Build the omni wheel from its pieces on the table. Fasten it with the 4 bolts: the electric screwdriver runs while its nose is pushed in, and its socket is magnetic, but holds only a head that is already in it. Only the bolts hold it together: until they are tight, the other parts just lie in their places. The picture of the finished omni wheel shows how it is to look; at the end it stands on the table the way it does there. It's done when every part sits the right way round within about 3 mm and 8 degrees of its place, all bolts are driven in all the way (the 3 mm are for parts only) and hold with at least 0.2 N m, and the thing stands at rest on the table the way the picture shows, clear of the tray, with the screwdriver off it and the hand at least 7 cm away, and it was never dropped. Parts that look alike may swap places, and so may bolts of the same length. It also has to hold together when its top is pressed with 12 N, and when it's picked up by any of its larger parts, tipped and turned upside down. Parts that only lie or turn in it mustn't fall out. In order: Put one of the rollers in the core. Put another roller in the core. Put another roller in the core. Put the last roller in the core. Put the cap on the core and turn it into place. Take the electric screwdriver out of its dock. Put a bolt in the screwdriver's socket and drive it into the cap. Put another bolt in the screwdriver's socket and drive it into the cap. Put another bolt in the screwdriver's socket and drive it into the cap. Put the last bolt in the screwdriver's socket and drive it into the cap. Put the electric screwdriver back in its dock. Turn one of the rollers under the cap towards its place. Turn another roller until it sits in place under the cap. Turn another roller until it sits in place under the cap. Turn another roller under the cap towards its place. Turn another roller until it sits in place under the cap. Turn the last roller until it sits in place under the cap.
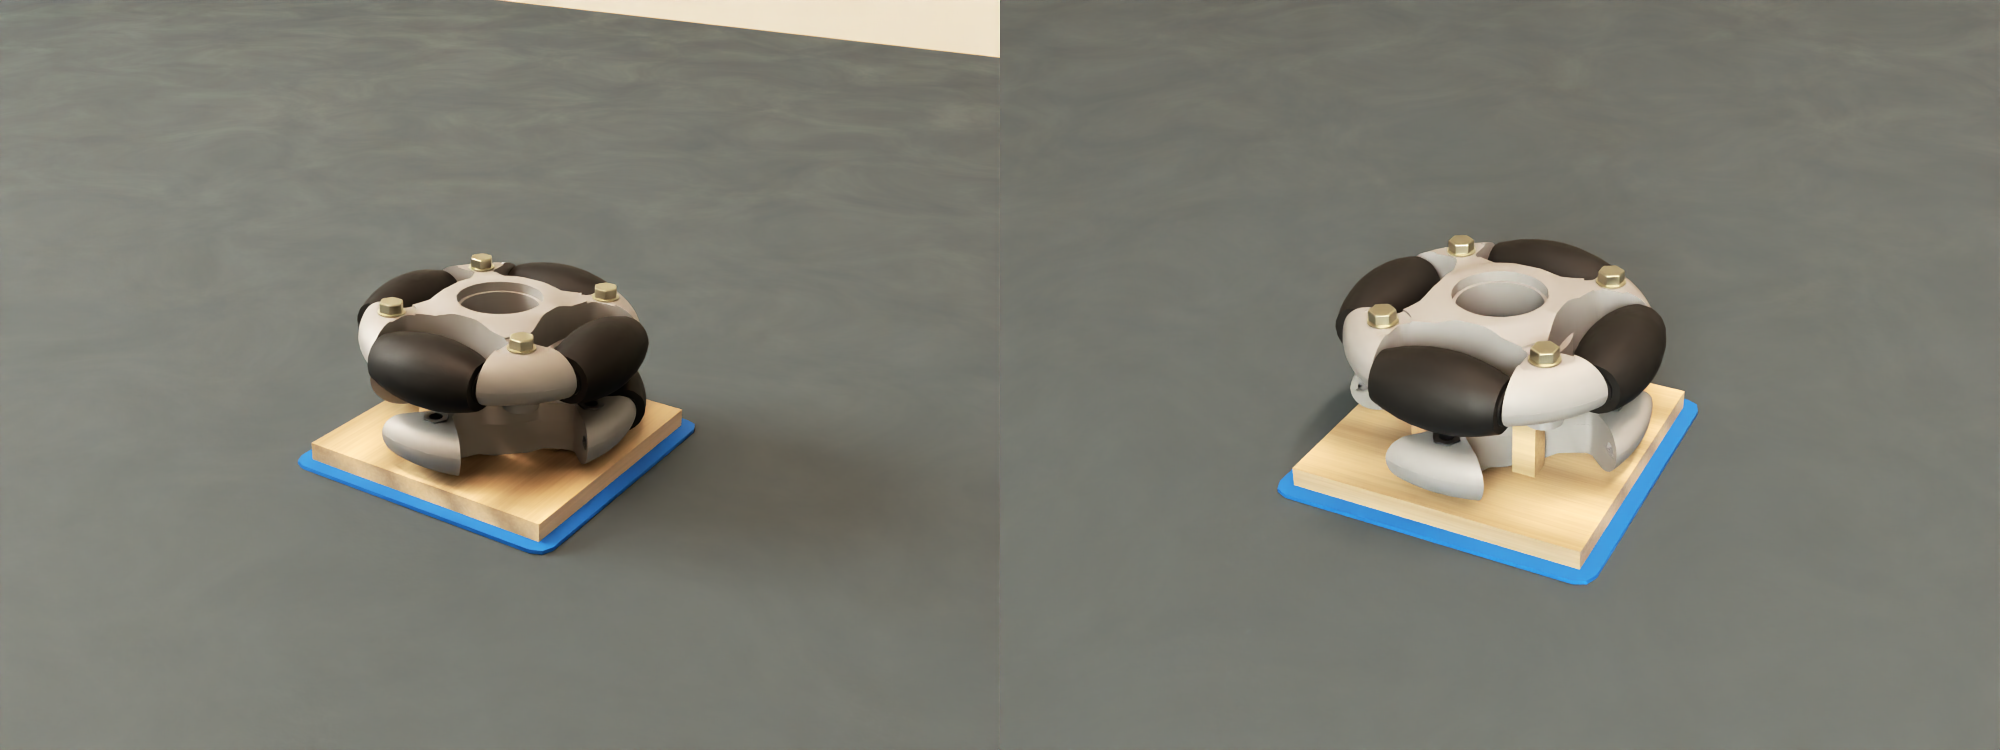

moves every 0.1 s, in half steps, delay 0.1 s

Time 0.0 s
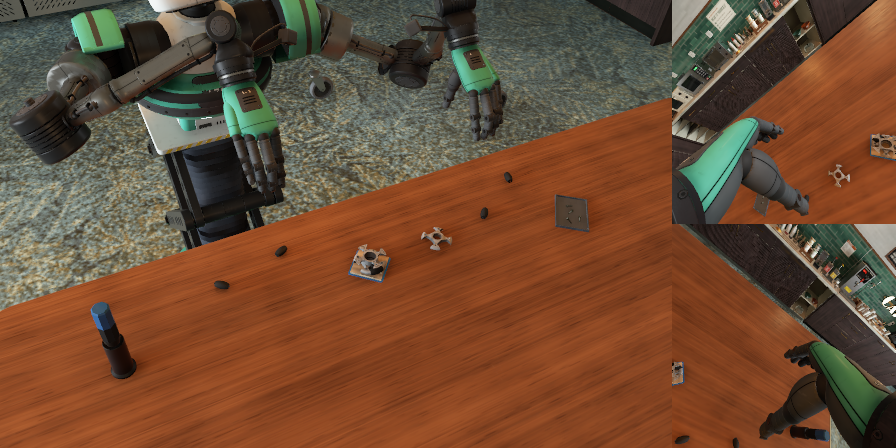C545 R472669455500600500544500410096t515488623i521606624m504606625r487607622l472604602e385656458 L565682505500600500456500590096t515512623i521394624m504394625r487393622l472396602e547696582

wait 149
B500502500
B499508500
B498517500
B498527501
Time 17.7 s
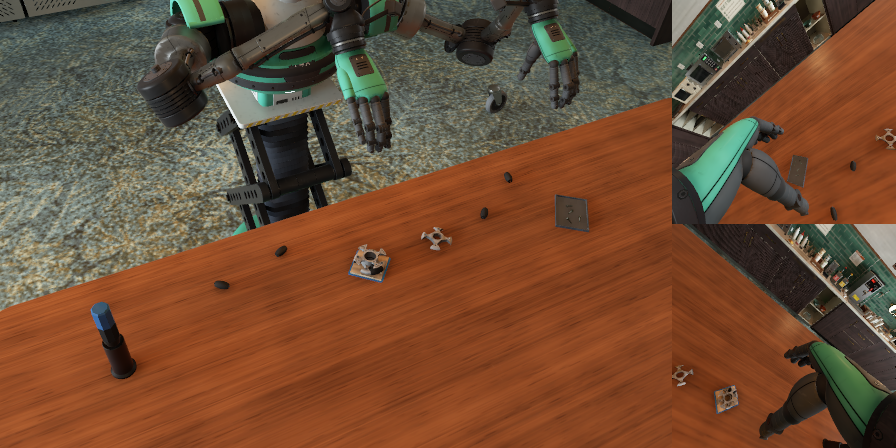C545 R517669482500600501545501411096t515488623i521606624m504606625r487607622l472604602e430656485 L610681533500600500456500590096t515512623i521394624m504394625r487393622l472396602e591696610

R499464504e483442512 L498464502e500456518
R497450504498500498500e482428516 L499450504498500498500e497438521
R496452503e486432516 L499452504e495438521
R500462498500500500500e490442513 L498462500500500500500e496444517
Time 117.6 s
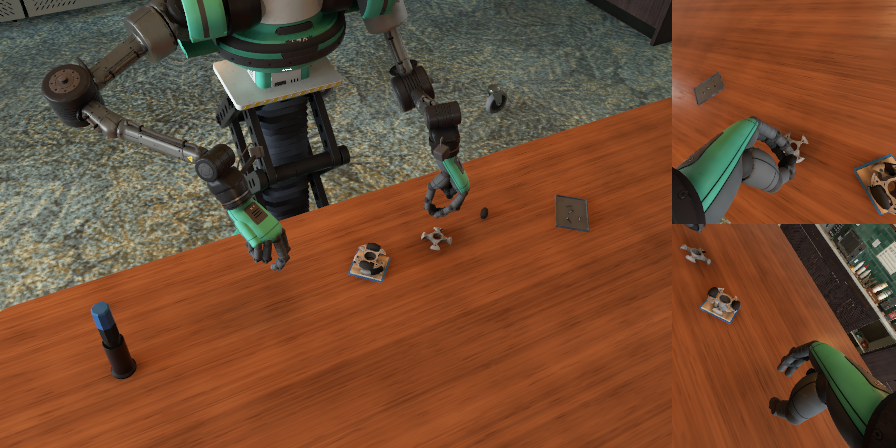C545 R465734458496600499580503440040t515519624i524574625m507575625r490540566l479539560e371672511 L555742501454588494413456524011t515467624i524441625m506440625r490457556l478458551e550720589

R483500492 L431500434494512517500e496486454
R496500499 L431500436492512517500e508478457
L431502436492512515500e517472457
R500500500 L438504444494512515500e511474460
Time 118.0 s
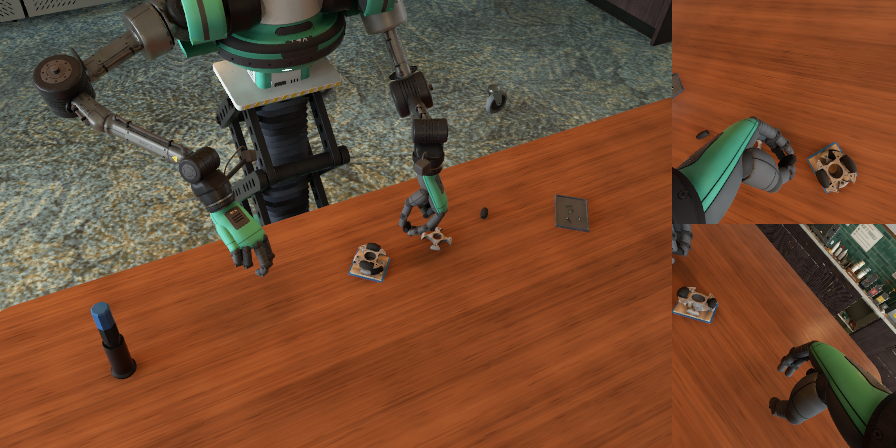C545 R462734456500600500574500432040t515519624i524574625m507575625r490540566l479539560e370671512 L539743487443582495422448534011t515467624i524441625m506440625r490457556l478458551e551716579

L452502456496508513500e506478467
L468500468497506508500e505484477
L486500486
hold
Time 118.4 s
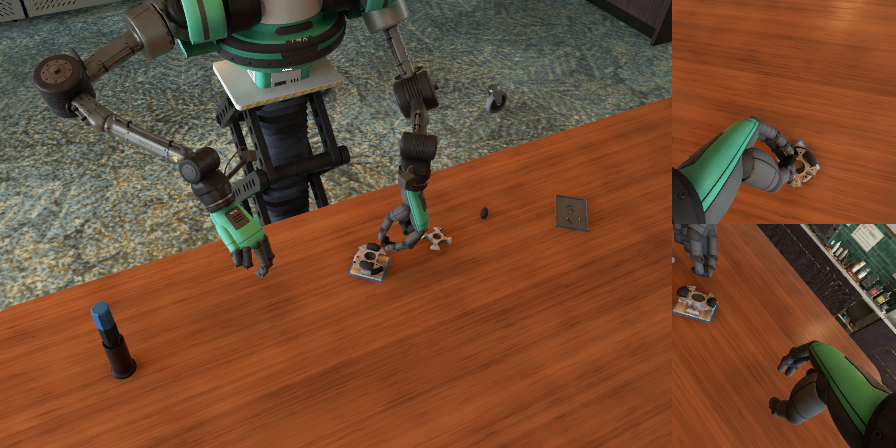C545 R462734456500600500574500432040t515519624i524574625m507575625r490540566l479539560e370671512 L530743478437578497428443540011t515467624i524441625m506440625r490457556l478458551e552712573

hold
L500498500
hold
hold
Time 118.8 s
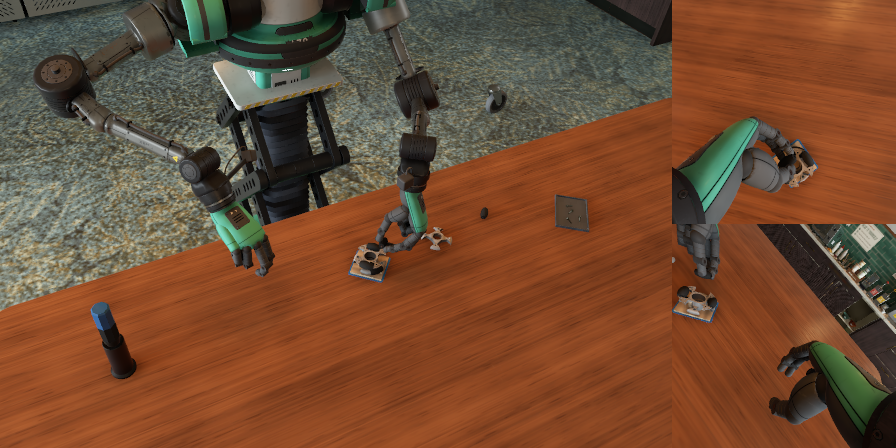C545 R462734456500600500574500432040t515519624i524574625m507575625r490540566l479539560e370671512 L530743478437577497428443540011t515467624i524441625m506440625r490457556l478458551e551712573

hold
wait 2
Lt502486496
hold
hold
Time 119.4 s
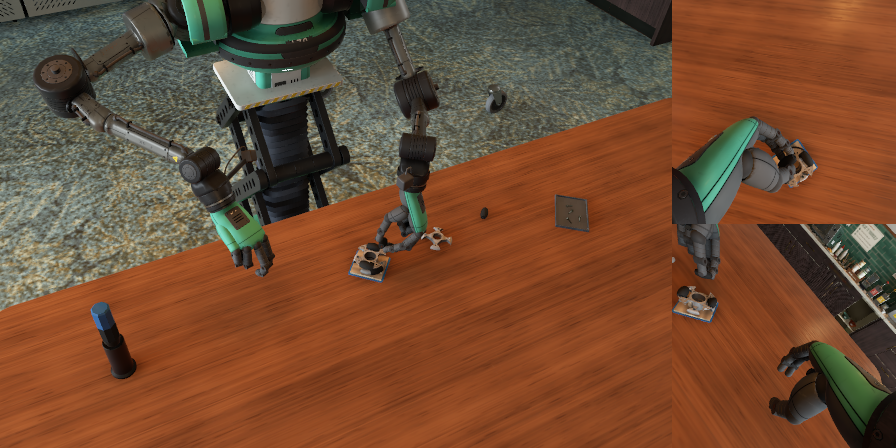C545 R462734456500600500574500432040t515519624i524574625m507575625r490540566l479539560e370671512 L530743478437577497428443540011t515467624i524441625m506440625r490457556l478458551e551712573

hold
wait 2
L500502500498500500500
L502516500496498503500
L504532499494496503500
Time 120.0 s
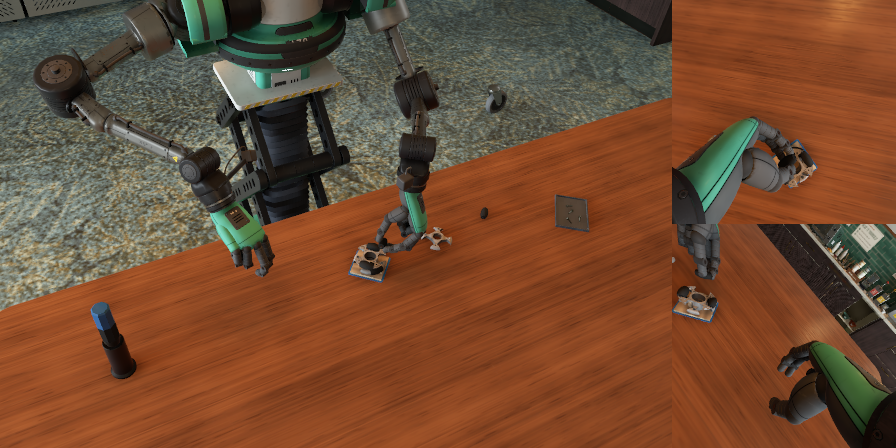C545 R462734456500600500574500432040t515519624i524574625m507575625r490540566l479539560e370671512 L530745478436577495428443540011t515467624i524441625m506440625r490457556l478458551e551713574

L504540501492496503500
L502540502492498503500
L500530502494498503500
L500516500
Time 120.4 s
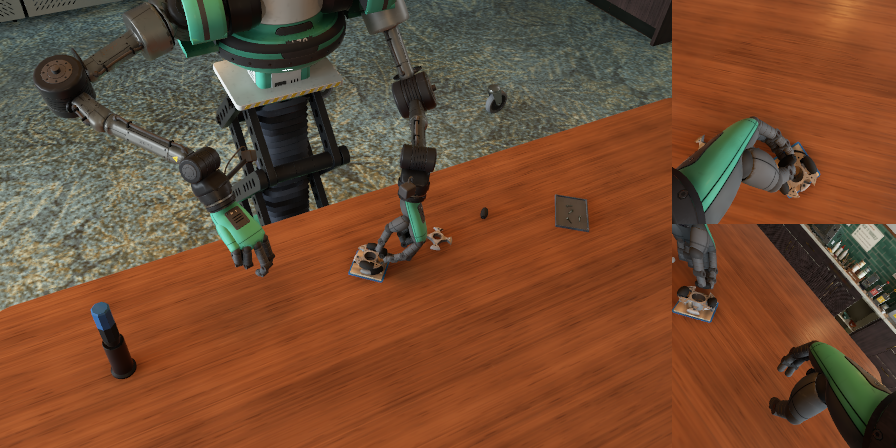C545 R462734456500600500574500432040t515519624i524574625m507575625r490540566l479539560e370671512 L530752478435575491429443542011t515467624i524441625m506440625r490457556l478458551e550716578

L500508500
L500506502504500499500
L500506502512500496500
L500504498519500493500e508476467
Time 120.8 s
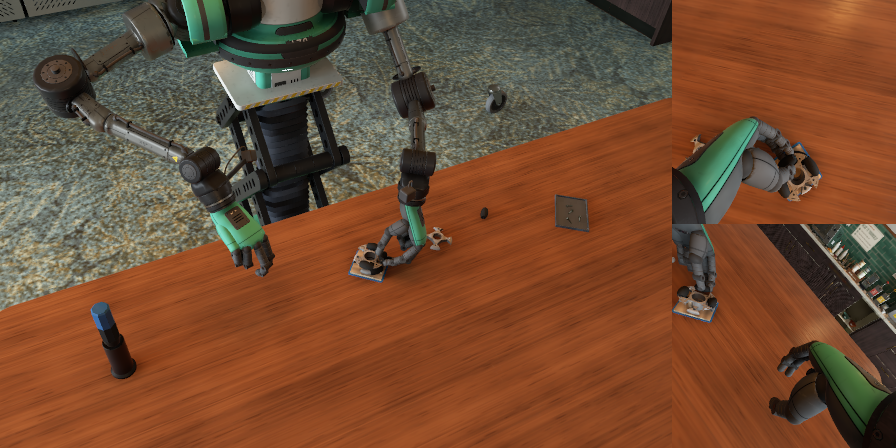C545 R462734456500600500574500432040t515519624i524574625m507575625r490540566l479539560e370671512 L531754478435576493428443539011t515467624i524441625m506440625r490457556l478458551e550715577

L497504496523500491500e512466456
L499504496525500491500
L499504494525500491500m499506497
L497502494521500493500t501485495
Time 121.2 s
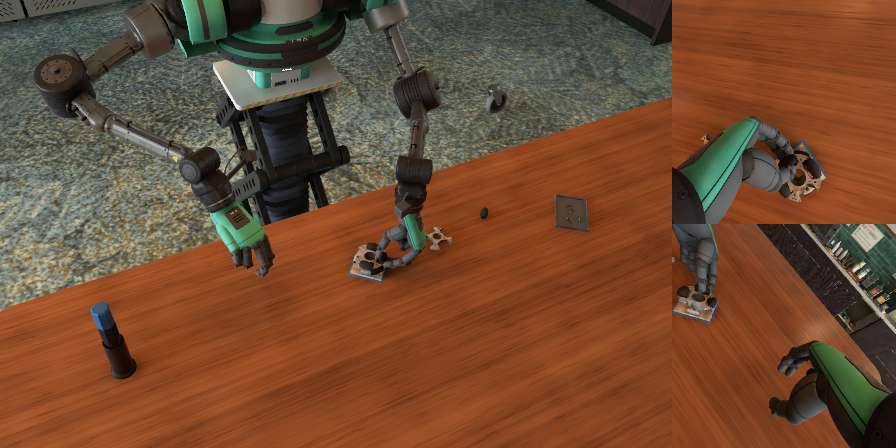C545 R462734456500600500574500432040t515519624i524574625m507575625r490540566l479539560e370671512 L530755478440580507425441529011t516467624i524441625m506441625r490457556l478458551e550709567

L499500496515500494500
L499500496510500497500m500505498
hold
hold
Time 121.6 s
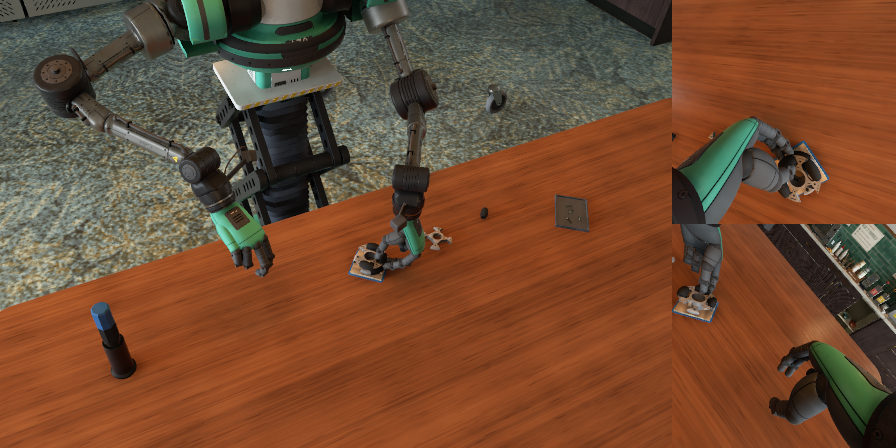C545 R462734456500600500574500432040t515519624i524574625m507575625r490540566l479539560e370671512 L530755477442580514423441524011t515467624i524441625m506440625r490457556l478458551e548706563

hold
hold
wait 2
L500502500498500500500
L500502502496500501500
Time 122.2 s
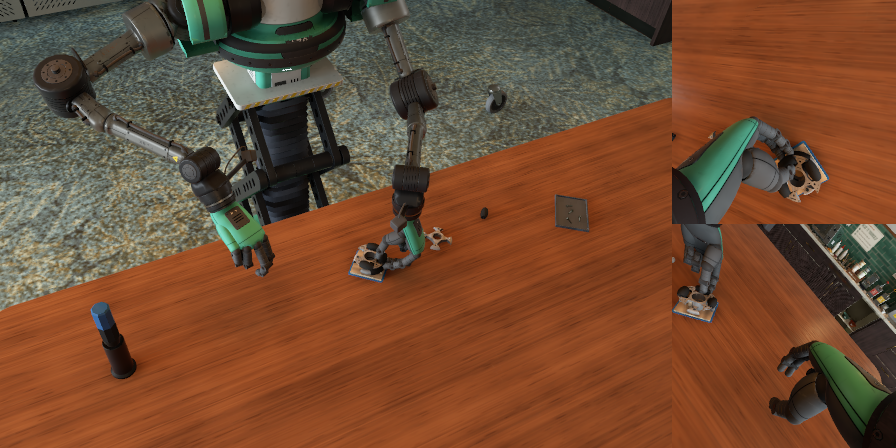C545 R462734456500600500574500432040t515519624i524574625m507575625r490540566l479539560e370671512 L530755477442581513423441525011t515467624i524441625m506440625r490457556l478458551e548706563

L500502500498500500500
L500502498502500500500t502488497i499506498m500505498
L500502498504500499500t500495499i500502499m500502499
Lt500501500i500499500m500499500
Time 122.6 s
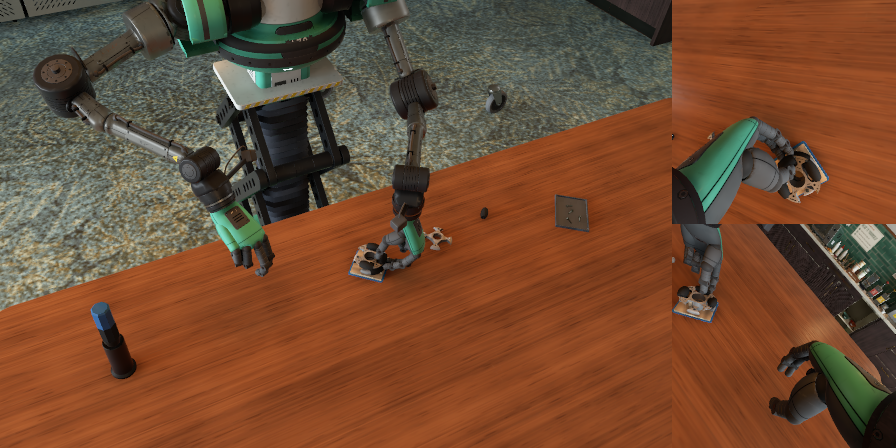C545 R462734456500600500574500432040t515519624i524574625m507575625r490540566l479539560e370671512 L530756477442581514423441524012t515468624i524441625m506440625r490457556l478458551e548706563

Li500498500m500498500
Lt500501499i500498500m500497500
Lt500501499i500497500m500497500
Lm500498500
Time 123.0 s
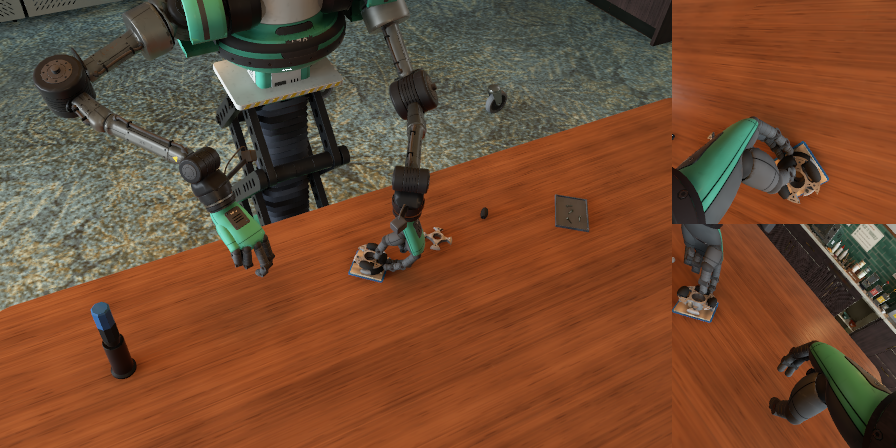C545 R462734456500600500574500432040t515519624i524574625m507575625r490540566l479539560e370671512 L530756477442580514423441524017t514470624i524439625m506437625r490457556l478458551e548706563

Lt501501500
hold
L502500498
L504500497t500499500i500498500r500502502l500501502
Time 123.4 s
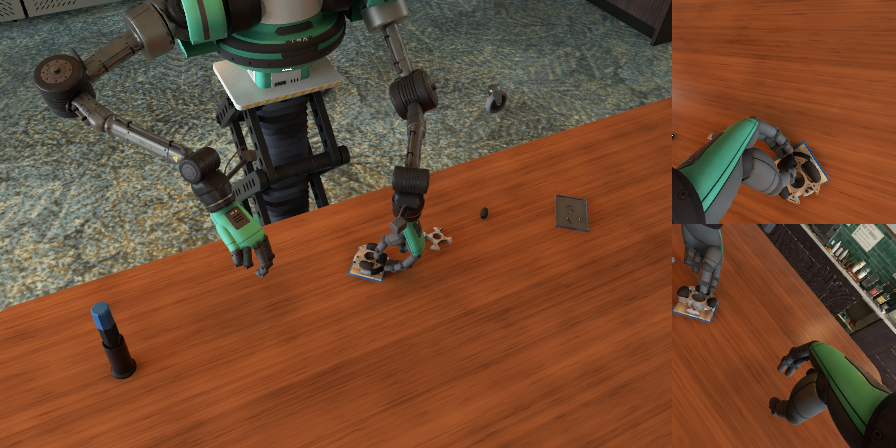C545 R462734456500600500574500432040t515519624i524574625m507575625r490540566l479539560e370671512 L530756477442581514423441524019t515471624i524437625m506436625r490457556l478458551e548706563

L504500497r500502503l501502503
L506500499r500502503
L506500499t500498500l501501502
L508500499r500500502
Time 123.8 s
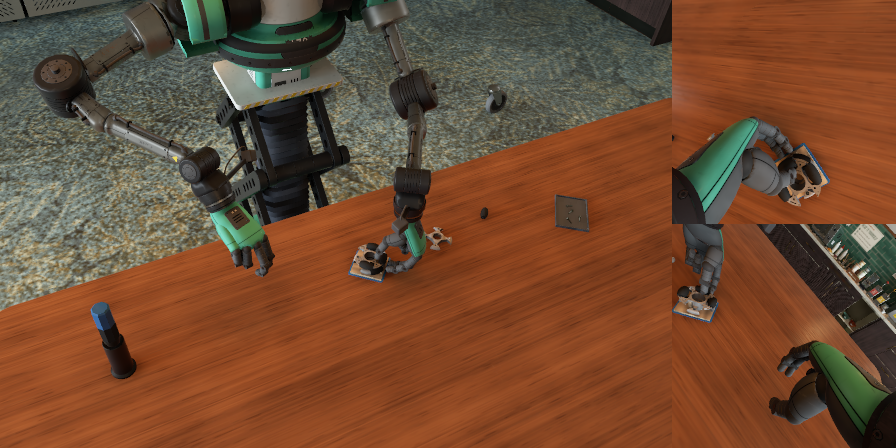C545 R462734456500600500574500432040t515519624i524574625m507575625r490540566l479539560e370671512 L531756477442580514423441524021t515473624i524436625m506436625r490459559l479460554e548705562

Lt500497500l500500501
L506500497t500495500
hold
L502500500t501495499i500499500m500498500
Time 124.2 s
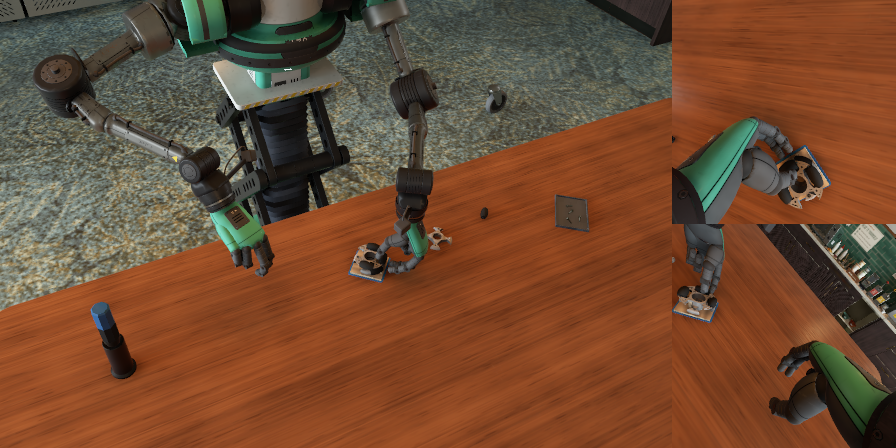C545 R462734456500600500574500432040t515519624i524574625m507575625r490540566l479539560e370671512 L532756476442580514423441524023t514475625i524436625m506436625r490459561l478460555e548705562

L494492503t501494498
L490478503i500498500e514494500
L492458503t501502499i500494500m500494501r500500502l500500502e528480496
L496444501t500503500i500498500m500498500e535470493
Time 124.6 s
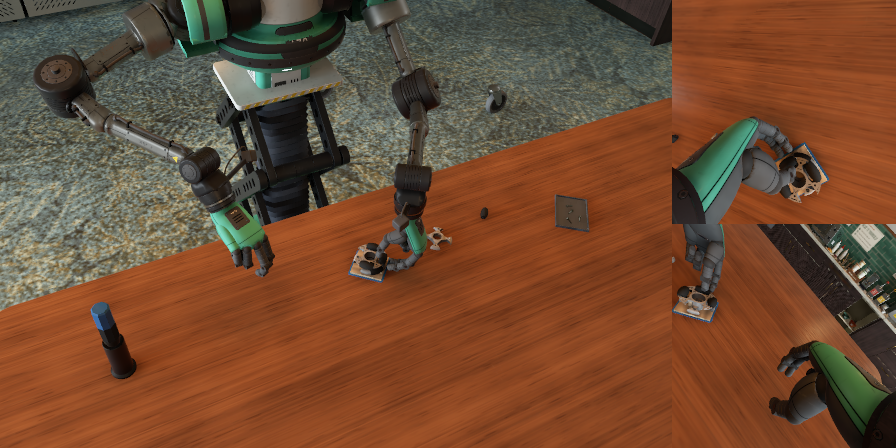C545 R462734456500600500574500432040t515519624i524574625m507575625r490540566l479539560e370671512 L531751477442581514423441524021t515470624i524433625m506434625r490459561l478460555e551703562

L498446500t500510501i500493500m500493500l500500503e533468492
L500460502t500508501m500494500r500500502e527474492
L500476502i500495500r500500502
Lr500500502l501500501
